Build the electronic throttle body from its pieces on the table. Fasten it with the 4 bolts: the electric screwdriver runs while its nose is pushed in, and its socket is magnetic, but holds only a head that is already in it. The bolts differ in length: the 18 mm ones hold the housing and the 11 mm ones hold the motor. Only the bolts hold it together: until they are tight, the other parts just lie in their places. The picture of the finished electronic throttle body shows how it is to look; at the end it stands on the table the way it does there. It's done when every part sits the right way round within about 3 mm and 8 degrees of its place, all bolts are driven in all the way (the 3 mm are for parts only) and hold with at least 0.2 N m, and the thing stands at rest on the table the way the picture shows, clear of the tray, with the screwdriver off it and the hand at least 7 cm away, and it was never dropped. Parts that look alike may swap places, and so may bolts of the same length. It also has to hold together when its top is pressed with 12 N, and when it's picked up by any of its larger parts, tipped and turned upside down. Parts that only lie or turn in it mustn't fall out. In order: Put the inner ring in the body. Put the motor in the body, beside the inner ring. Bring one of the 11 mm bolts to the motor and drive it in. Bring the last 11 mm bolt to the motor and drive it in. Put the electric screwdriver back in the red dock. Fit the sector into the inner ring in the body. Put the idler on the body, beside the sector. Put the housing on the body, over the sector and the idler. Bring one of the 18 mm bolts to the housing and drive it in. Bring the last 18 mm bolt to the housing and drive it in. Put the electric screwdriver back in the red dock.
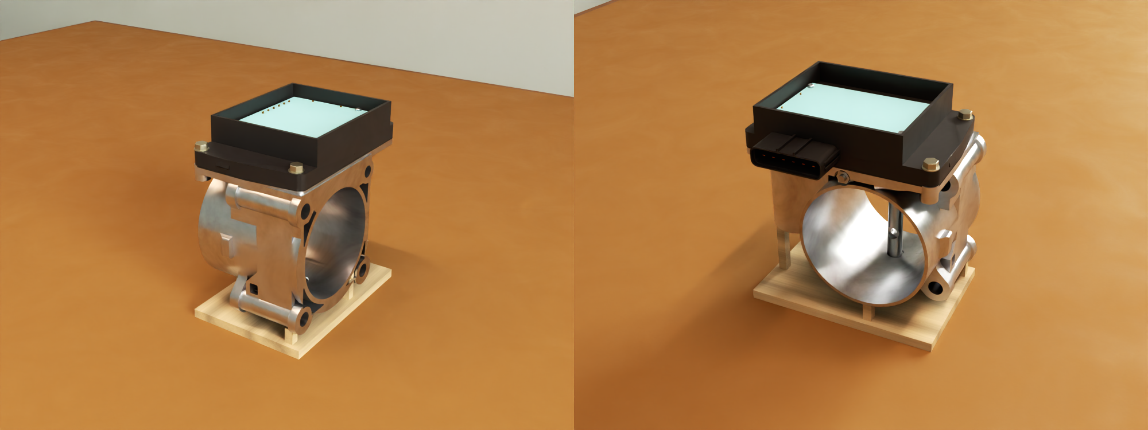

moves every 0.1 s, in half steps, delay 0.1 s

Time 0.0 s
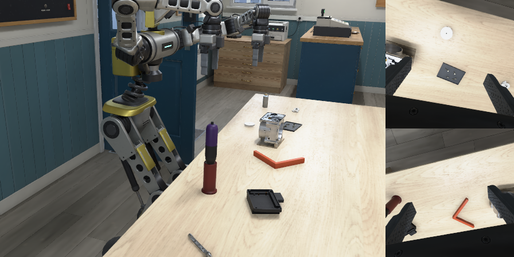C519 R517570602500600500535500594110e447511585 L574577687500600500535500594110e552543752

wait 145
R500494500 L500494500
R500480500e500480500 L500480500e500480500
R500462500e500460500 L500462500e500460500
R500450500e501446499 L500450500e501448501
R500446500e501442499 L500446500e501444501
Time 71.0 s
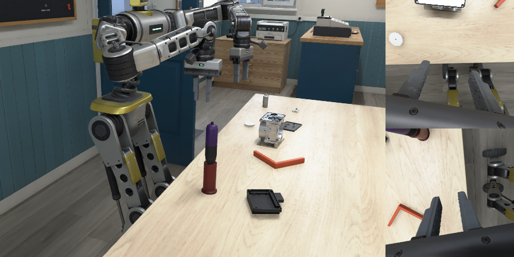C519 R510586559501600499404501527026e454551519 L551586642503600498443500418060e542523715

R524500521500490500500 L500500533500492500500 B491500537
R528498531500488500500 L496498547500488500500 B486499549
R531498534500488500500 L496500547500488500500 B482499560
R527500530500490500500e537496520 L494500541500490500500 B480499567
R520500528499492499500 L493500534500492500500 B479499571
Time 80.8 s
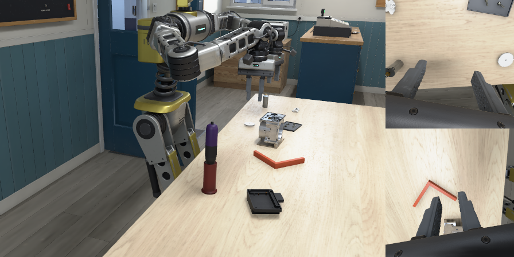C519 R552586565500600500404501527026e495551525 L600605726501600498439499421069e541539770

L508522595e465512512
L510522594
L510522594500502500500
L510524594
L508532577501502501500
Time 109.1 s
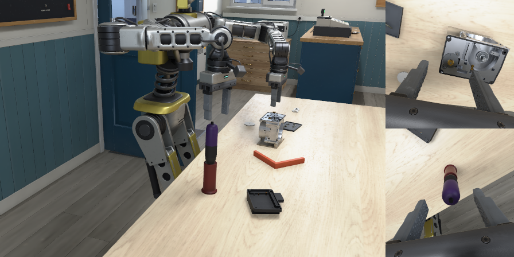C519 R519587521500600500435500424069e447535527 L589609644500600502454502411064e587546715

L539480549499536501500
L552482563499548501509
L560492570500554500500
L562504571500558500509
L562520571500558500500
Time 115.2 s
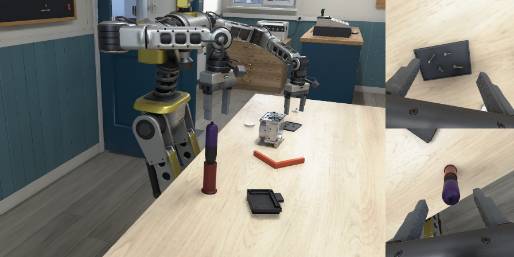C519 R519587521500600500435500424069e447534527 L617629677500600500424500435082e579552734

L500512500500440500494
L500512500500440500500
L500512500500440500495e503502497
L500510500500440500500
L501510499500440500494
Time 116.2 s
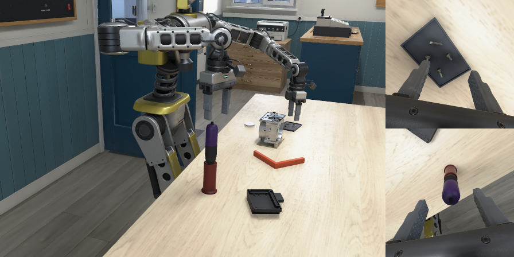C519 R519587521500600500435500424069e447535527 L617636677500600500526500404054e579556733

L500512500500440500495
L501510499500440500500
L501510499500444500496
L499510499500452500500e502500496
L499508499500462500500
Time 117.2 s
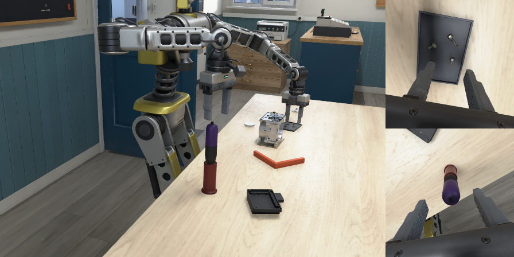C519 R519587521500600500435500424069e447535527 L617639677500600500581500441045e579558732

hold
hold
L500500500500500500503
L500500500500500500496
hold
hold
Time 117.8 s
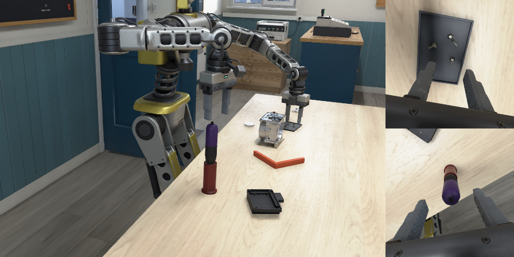C519 R519587521500600500435500424069e447535527 L617639677500600500581500441044e579558732

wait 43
R499504501500500500493 L500502500500500500487
R494516505 L499508499
R490532509500500500488 L497514497500498500482
R489548512 L497524497500496500500
R491556511 L497528497500496500500
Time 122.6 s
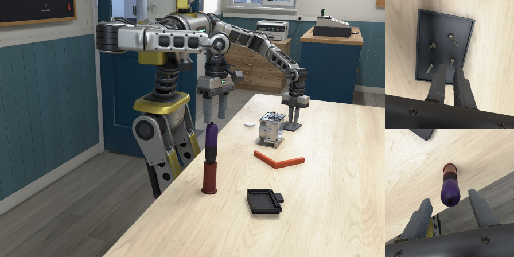C519 R517593523500600500435500424056e445534528 L617642677500600500582500442013e579559731

R494558505 L499526499
R499556501 L501518499
R501552499 L500510500
R501546499 L500504500
R500534500
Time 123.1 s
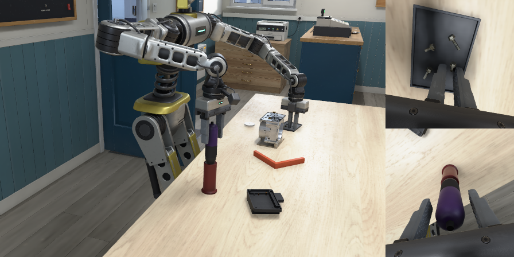C519 R516608523500600500435500424056e447535527 L617646676500600500582500443013e579561730

R500520500
R500508500
hold
hold
R500500500500500500460 L500502500500500500487
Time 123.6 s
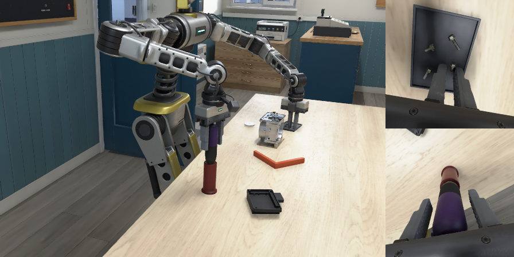C519 R516611523500600500435500424056e447536527 L617646676500600500582500443013e579561730

R500500500500500500460
R500500500500500500460
R500500500500500500490
R500500500500500500490
R500500500500500500490
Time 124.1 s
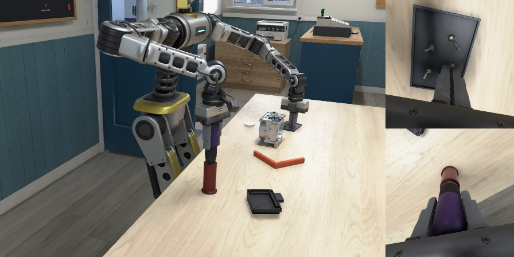C519 R516611523500600500435500424035e447535527 L617646676500600500582500443002e579561730

hold
hold
hold
hold
hold
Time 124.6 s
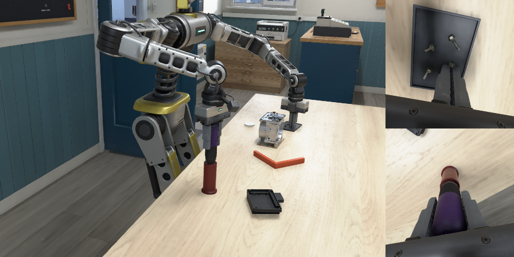C519 R516611523500600500435500424035e447535527 L617646676500600500582500443002e579561730

hold
hold
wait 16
R500494500 L500496500
R500474500 L500480500
R500446500 L497460497496506498500
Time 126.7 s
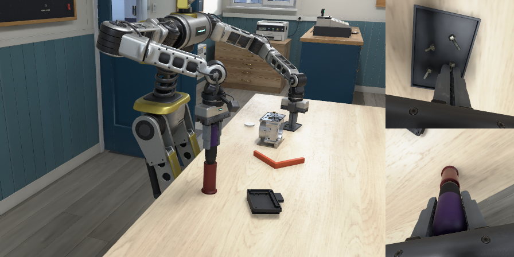C519 R516609523500600500435500424035e447535528 L617645676500600500582500443003e579561730

R500418500 L492446494489520497500
R501400501 L488444489482534495500
R505394506500498500500 L484460485478544493500
R513404520500494500500 L481476482476548492500
R530428548500488500500 L480482481475548490500
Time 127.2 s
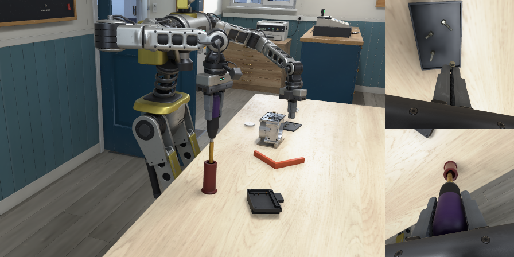C519 R518584525500600500436500423035e446534528 L613633673503599483559485421003e575556740

R545452573500484500500 L480482481472548487500
R552470588500480500500 L481482482474548483500
R555482590500480500500e590530478 L481482482475548482500
R558486591500480500500 L481482482474546480500
R558486591500478500500e610526490 L481480482474544477500
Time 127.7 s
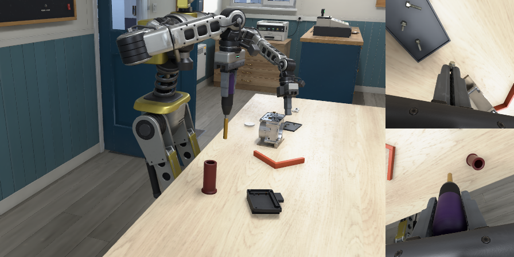C519 R531576548500600500451500413035e468542522 L608628668504591458516458411003e569554748

R555486590500478500500 L480480483476544473500
R554486592501480499500e609496507 L481478485476544471500
R554486592501480499500e601472513 L480480483476542471500
R555482590501478499500e600458520 L480480483475540469500
R555486590501478499500e598454530 L481478485475538466500
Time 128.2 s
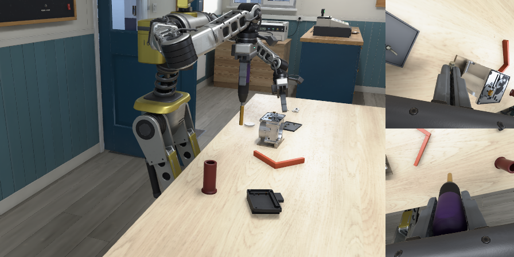C519 R547572573501600500469500405035e497539525 L603622663507577437468441426003e563554755

R554488592500480500500e594454539 L478480485478538464500
R556486592500480500500e592456548 L482476484478536461500
R555486590501480499500 L480478483475534461500
R557482589501478499500 L481474485475530458500
R557484589501478499500 L481476485477528456500
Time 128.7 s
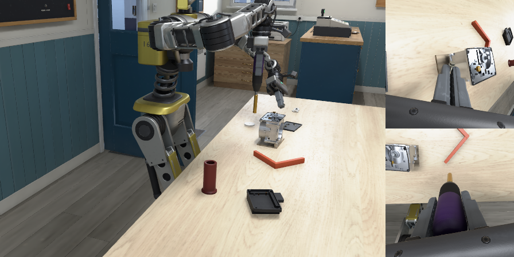C519 R562569598500600500489500401035e523531539 L597616659508558419428448455003e557556759

R555484590501480499500e573482574 L481478485478528455500
R555484590501480499500 L478478485477526454500
R555484590500478500500 L478476485475524452500
R555486590500478500500 L480476483477520451500
R557486589500480497500 L483480472477518451500
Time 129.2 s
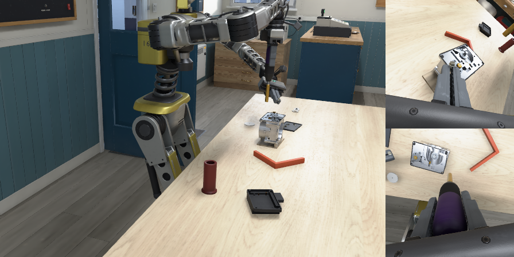C519 R577565623499600500509500400035e541527563 L592610655509536407404479482003e550562761

R554490586500480497500e535484590 L485486460479516457500
R547498576501482499500 L491498449487510471500
R537508558501486499500 L497506446495504486500
R521518529501492499500 L501508459499502496500
R508520509 L501504475
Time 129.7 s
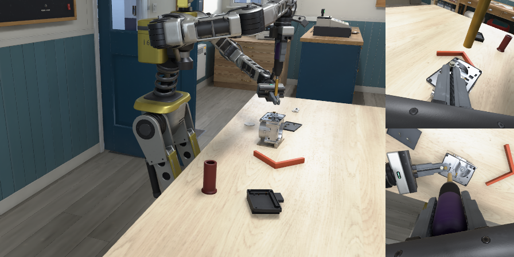C519 R587566641500600500523499403035e548525582 L590609643508523403400500492003e550574755

L501502489
hold
hold
hold
R501498499
hold
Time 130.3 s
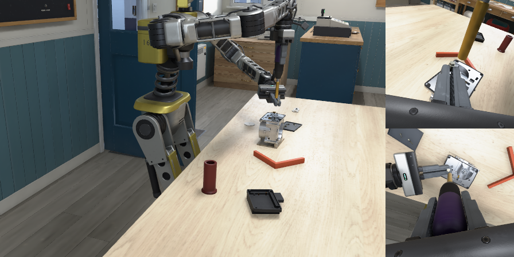C519 R587568641501600500523500403035e548527582 L590609641508524403400500492003e551575754

hold
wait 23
R504500502
R513502505
R514504506
R510506505
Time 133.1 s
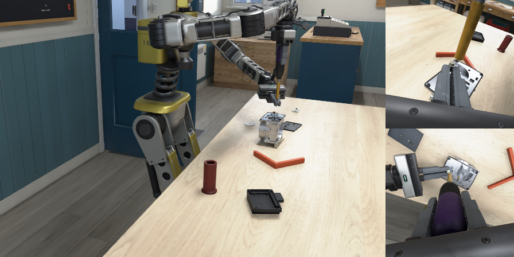C519 R589568641501600500523500403035e548527583 L590609641508524403400500492003e551575754

R504508502
R500508500
hold
R499502499
hold
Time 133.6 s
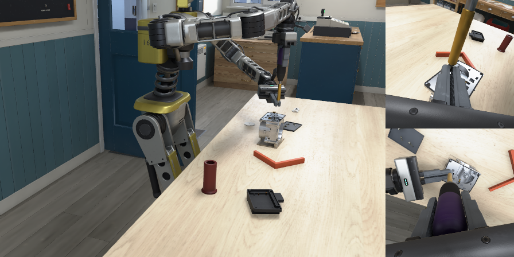C519 R590570642501600500523500403035e548528583 L590610641508524403400499492003e551575754

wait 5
L500496500499500499500
hold
R500502500
R500506500
R500510500
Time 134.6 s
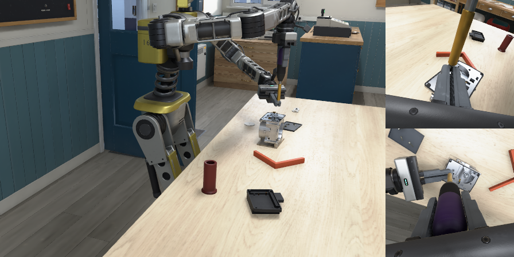C519 R590570641501600500523500403035e548528583 L590610641508524403400500492003e551575754

R501510499
R501508499
R500506500 L499496499
R500500500
R500496500
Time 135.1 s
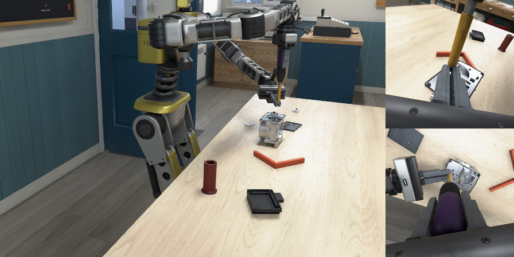C519 R590571641500600500523500403035e548529584 L590610641508524403400500492003e551575754

R500496500
hold
hold
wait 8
L500500500500500500514
L500500500500500500513
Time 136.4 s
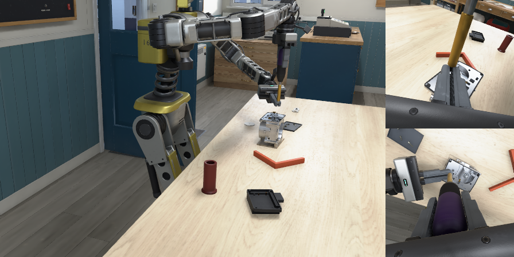C519 R590571641500600500523500403035e548528584 L590609641508524403400500492016e551575754

hold
hold
L498500504500500500515
L498498513
L499494523500500500540
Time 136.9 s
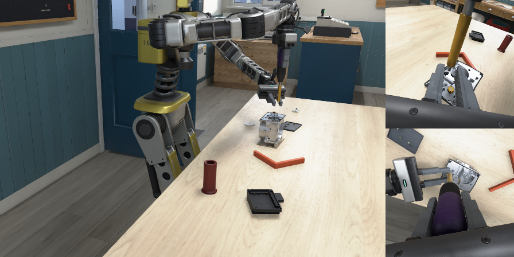C519 R590571641501600500523500403035e548528583 L590609642508524403400500492031e550574755

L497490535500500500530
R499500499 L496488544500500500525
R499510490 L497490541
R499522484 L497492532500500500507
R499534487 L499496523
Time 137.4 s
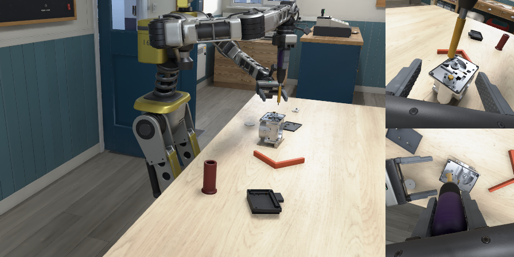C519 R590574640501600500523500403035e548530581 L589607652508524403400500492090e546568761

R500536494 L499496514
R501528499e500508497
R500518500 L499500501
hold
hold
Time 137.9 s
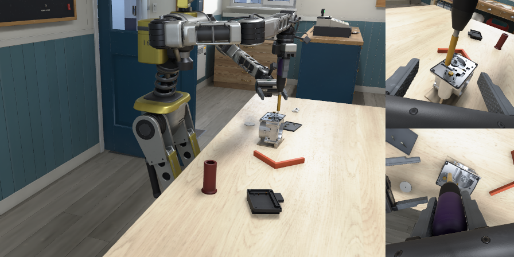C519 R590581639501600500523500403035e548533580 L589606654508524403400500492090e545567762

hold
hold
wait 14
R497502500
R496504501
R497506500
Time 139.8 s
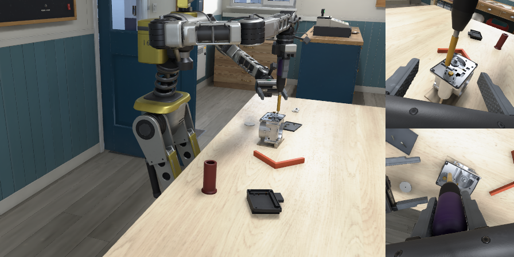C519 R590581639501600500523500403035e548533580 L589606654508524403400500492090e545567762

R500504500
R500504500
R500504500
hold
hold
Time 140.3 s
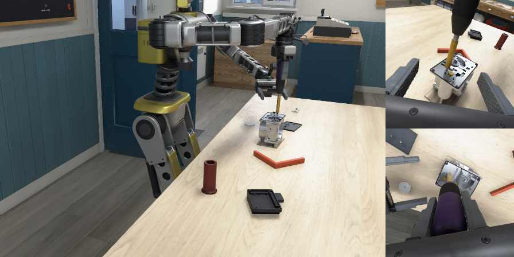C519 R590583639501600500523500403035e548534580 L589606654508524403400500492090e545567762

R500498500
hold
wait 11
L501502501503498503503
R500502500 L507506507509496510500
R500508500 L512514513516492521490
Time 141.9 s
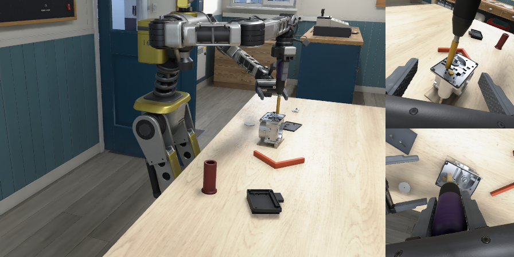C519 R590583639501600500523500403035e548534580 L590607655508527404401497490093e546566762

R500512500 L519522521525488531500
R500512500 L521526527532484538495
L524528529535480541500
L523530531535478541495
R500508500 L525530534536474540500
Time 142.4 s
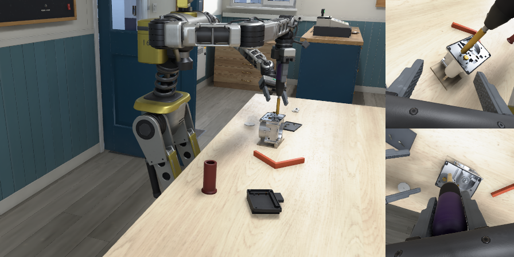C519 R590585639501600500523500403035e548535580 L595614662508555417410469470072e553555762

L528528534538470539495
L527528532536468537500
R501510499 L527528532537466534495
L527528535537464532500
L525526534537462529495
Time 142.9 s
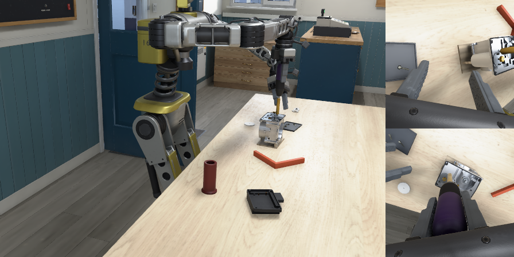C519 R590585639501600500523500403035e548536580 L602622671506582444437460434062e559554758

L525524534537460526500
R500510500 L524524535539460522494
L524524535539458519500
R500510500 L524522535536458516495
L524522535536458513500
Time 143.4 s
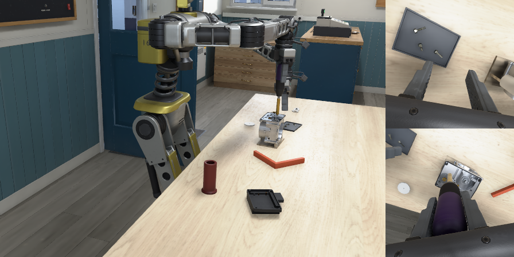C519 R590585639501600500523500403035e548536580 L609628681503597477475479406046e567556750

R500510500 L524528532536460510500
L519542524528468507500
L511546515518478505500
R500510500 L504538507510490502500
L501524501503498500503
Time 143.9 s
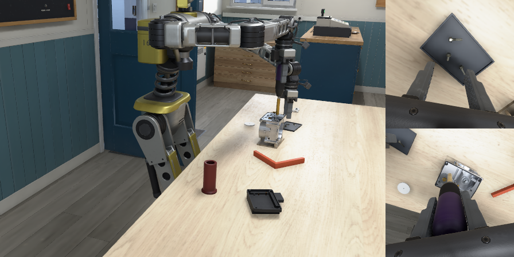C519 R590585639501600500523500403035e548536580 L613638686500600500501500400046e572561742

R500512500 L500512500
L500504500500500500495
hold
hold
hold
